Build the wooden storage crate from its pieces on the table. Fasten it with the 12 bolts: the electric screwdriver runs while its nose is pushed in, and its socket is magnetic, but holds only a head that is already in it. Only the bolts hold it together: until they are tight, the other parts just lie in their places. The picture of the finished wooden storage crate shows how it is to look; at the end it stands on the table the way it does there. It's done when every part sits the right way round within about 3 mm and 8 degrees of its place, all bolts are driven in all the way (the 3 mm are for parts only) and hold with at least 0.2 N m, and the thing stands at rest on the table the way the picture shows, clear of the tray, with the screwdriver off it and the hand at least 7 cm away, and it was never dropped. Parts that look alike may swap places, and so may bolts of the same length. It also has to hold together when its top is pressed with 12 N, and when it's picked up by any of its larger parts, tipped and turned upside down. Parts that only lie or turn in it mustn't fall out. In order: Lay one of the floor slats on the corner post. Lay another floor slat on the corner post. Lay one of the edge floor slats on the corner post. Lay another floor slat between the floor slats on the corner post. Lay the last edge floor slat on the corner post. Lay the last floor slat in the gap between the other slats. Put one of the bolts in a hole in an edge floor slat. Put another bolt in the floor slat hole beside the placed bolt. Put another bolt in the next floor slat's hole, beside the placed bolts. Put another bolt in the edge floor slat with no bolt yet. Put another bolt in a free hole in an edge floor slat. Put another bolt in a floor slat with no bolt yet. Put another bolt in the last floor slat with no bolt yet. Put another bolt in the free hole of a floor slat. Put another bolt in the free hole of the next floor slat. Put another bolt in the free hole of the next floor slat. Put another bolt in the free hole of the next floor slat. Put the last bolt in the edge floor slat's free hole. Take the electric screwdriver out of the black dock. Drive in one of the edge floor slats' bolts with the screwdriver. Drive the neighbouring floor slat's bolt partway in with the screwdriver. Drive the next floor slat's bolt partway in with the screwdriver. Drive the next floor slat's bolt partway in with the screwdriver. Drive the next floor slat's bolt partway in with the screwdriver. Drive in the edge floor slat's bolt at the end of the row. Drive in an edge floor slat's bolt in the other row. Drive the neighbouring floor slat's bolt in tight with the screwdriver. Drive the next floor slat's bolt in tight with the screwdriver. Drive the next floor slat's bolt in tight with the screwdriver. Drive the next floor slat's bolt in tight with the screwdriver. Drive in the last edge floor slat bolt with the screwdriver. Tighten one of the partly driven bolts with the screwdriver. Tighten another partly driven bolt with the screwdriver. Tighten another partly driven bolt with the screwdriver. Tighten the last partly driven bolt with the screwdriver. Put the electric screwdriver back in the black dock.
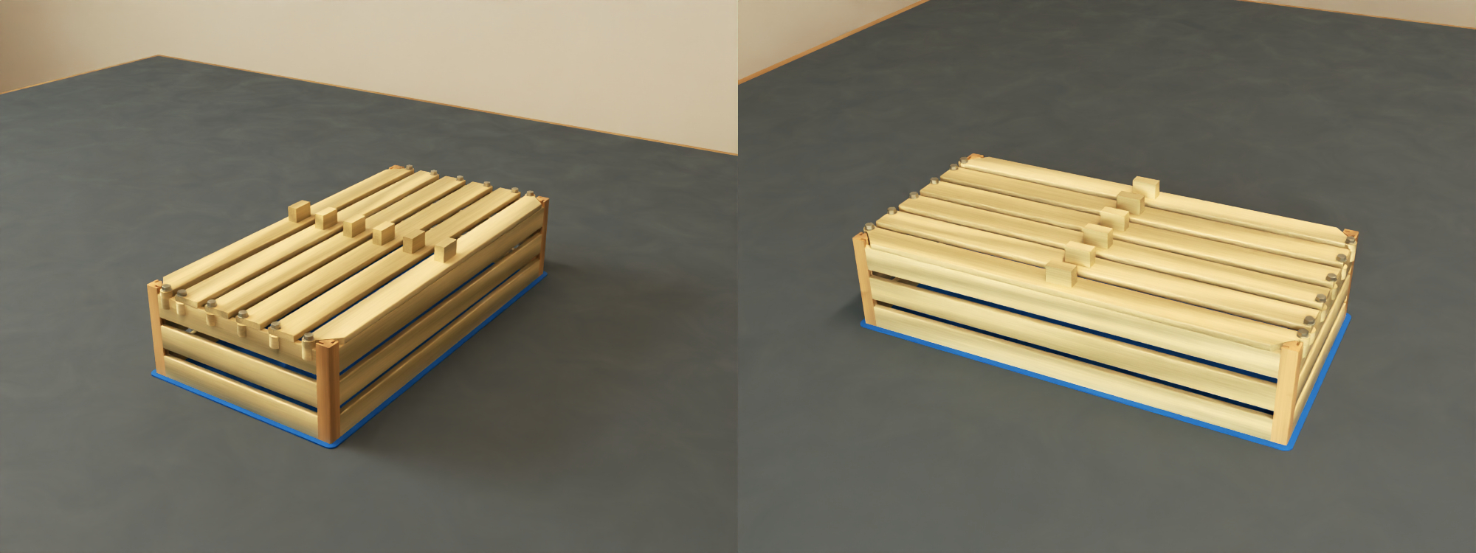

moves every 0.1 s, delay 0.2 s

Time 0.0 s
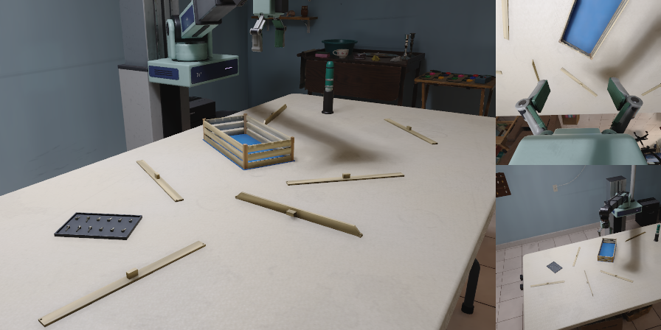C520 R511530554497600499556502583096e504481580

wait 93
R498501499500499500460
R494503498500498500460
R488507495500495500460
R481512493500492500460
R473518489500489500477
R465524485500486500500
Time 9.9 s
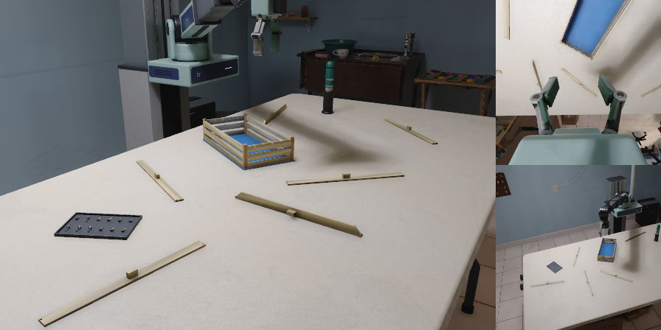C520 R509531553497600499553502585045e501482579

R457529482500483500500
R452532481500480500500
R449534480500479500500
R448534480500478500500
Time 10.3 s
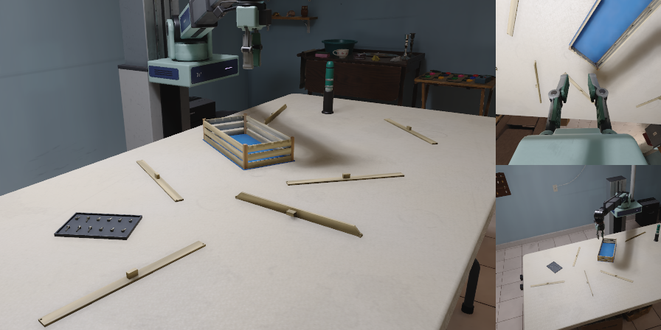C520 R497539548498600499537502593034e489491574

R448534479500478500500
R448534480500478500500
R449534480500478500500
R450534480500478501500
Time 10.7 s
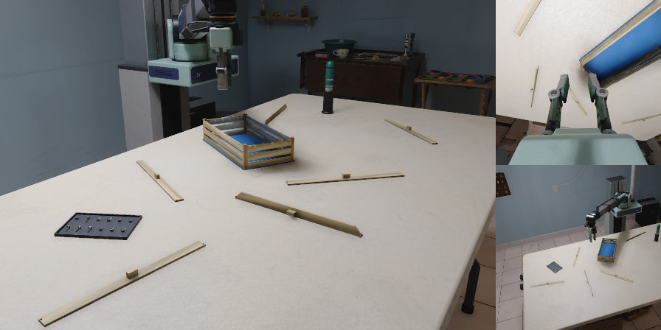C520 R481551541498600499512501599034e473501568

R450534479500478501500
R451534480499479500500
R452534481499480500500
R456533484500481500500
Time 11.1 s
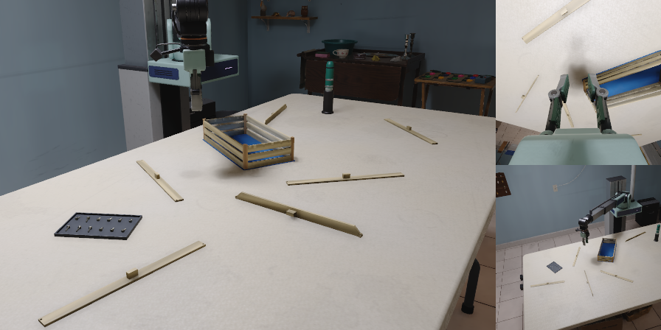C520 R464563535498600498486501599034e458511562

R461531485500483500500
R467528487500485500500
R474526489500487500500
R480523492500489501500
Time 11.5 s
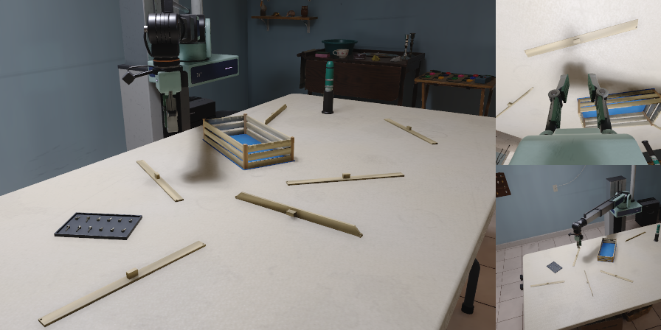C520 R450574529499600498465502594034e446521557

R486520494499492501500
R491516497499495500500
R495512498500497500500
R498506499500498500500
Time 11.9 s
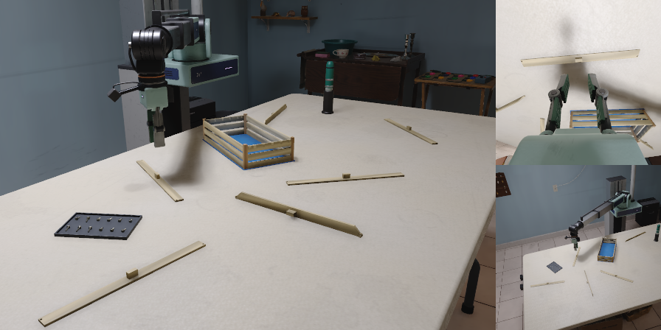C520 R444582527499600497453502588034e441528555

hold
hold
hold
hold
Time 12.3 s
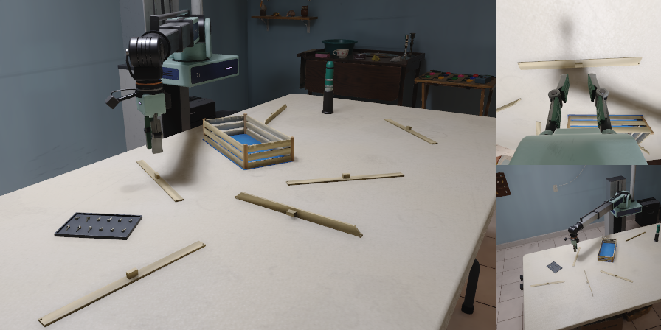C520 R443584527499600497451502587034e440529554

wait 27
R500504501
R500510502
R500518502
R501524501
R500526501
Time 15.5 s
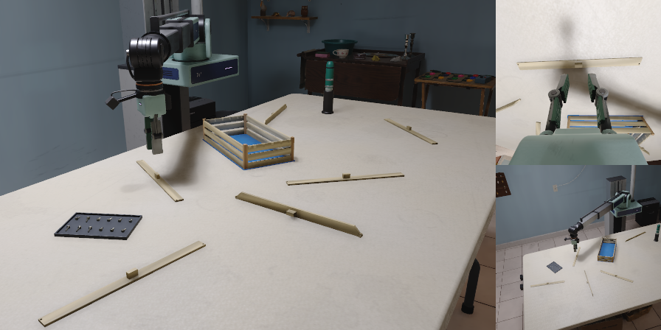C520 R443586527499600497451502587034e440531555

R500524501
R499518500
R499514500
R500512499
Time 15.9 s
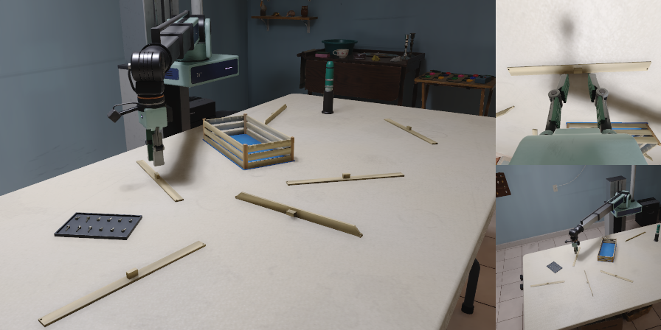C520 R443594527499600497451502587034e440539555

R500511500
R500510499
R500509499
R500507500
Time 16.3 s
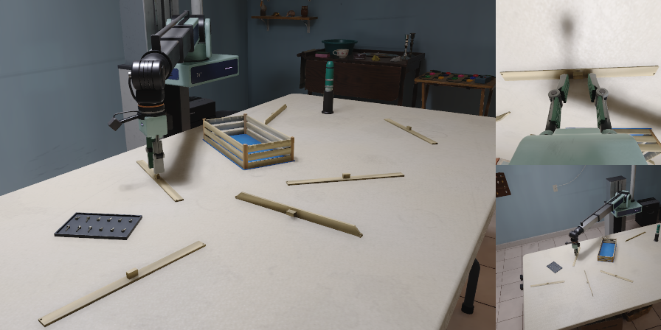C520 R443599527499600497451502587034e440542555

R501506500
R501505501
R500504500
hold
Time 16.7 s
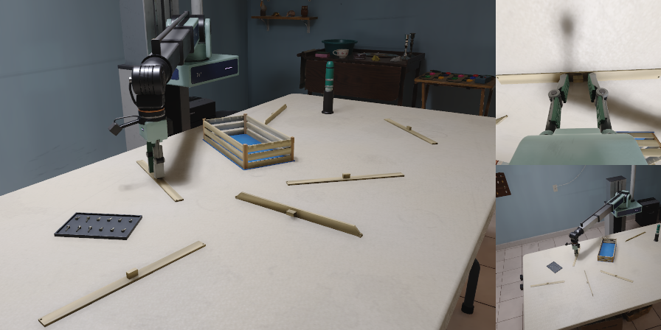C520 R443601527499600497451502587034e440544555

R499501500500500500475
hold
R500500500
hold
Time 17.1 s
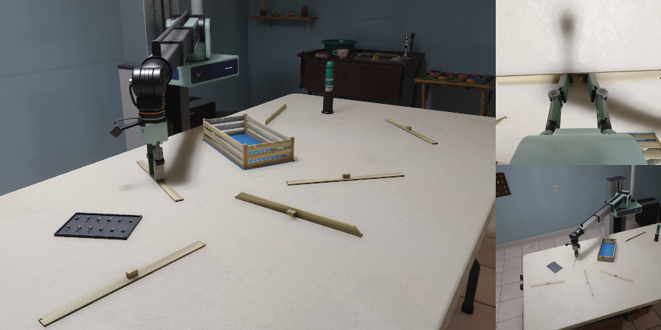C520 R443602527499600497451502587021e440545555

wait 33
R500499500
R500494500
R501488500
R502479501
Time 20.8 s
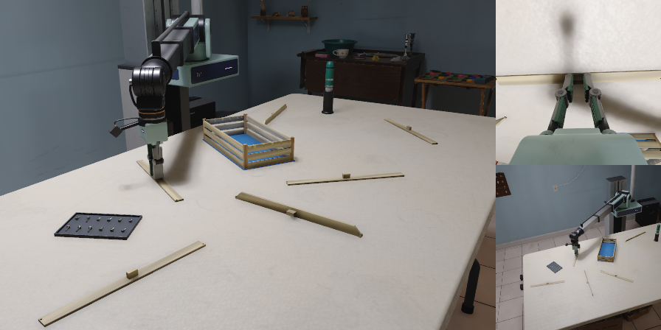C520 R443602527499600497451502587017e440544555

R504472504
R510468512
R518468522
R528470532500501500500
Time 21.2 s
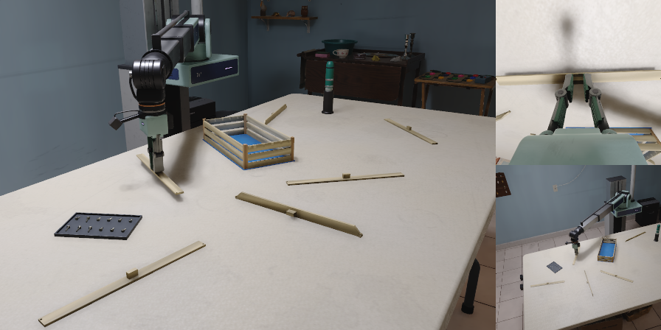C520 R444594528499600497451502587017e441537556

R534472540
R537477544500501500500
R538480546500501500500
R539481546500501500500
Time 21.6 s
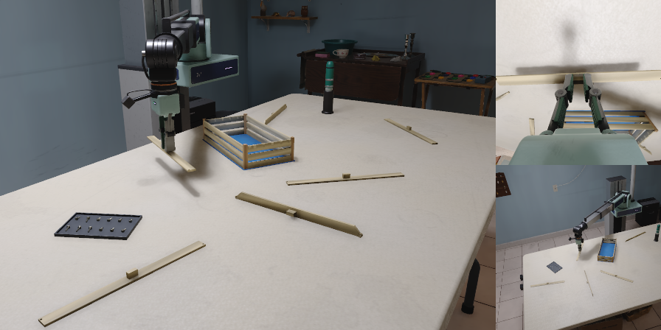C520 R453584539499600497452502588017e451528568

R538482547500502500500
R538484547
R537486547
R537489546500501500500
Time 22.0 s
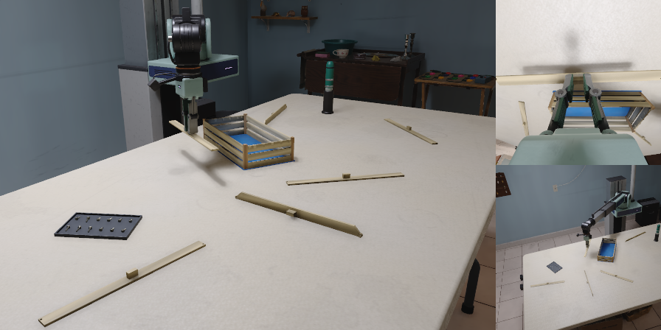C520 R466578554499600497454502589017e463523584

R536493545
R534497540501501500500
R531500535501501500500
R527505530
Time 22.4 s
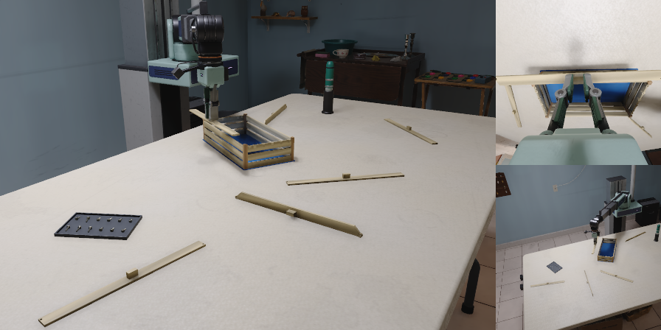C520 R479574570498600496455503589017e473520599

R522509525500501500500
R516515518
R509517511
R504516505
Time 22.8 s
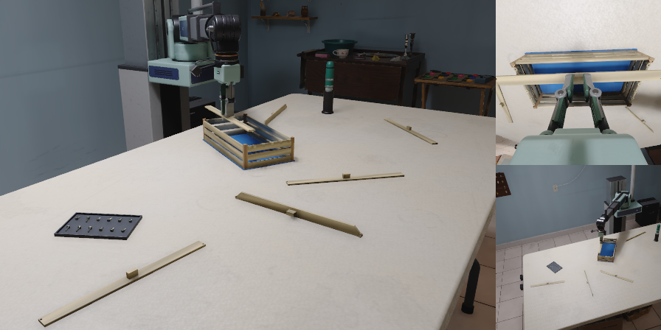C520 R488576580498600497456502590017e480523608

R502512502
R501507500
hold
hold
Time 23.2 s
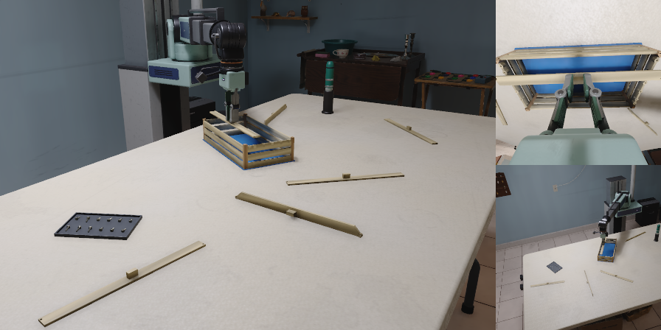C520 R490581582498600497456502590017e481527609

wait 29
R500501500
R500504499
R500506499
R500507499
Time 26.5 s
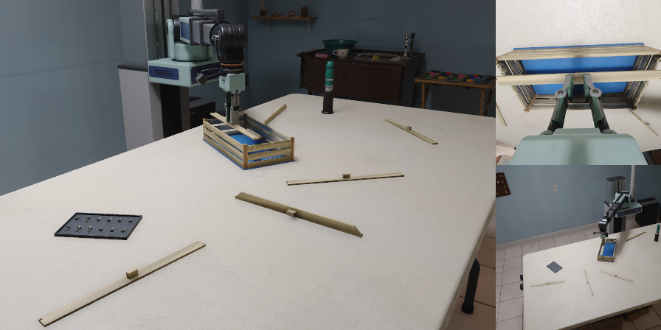C520 R490582582498600497456502590017e481527609

R500506499
R500505500
R500504500
hold
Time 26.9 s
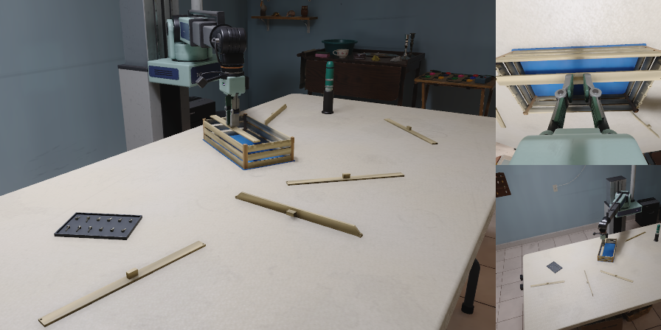C520 R490584581498600497456502590017e481529608

R500502500
hold
R501502499
hold
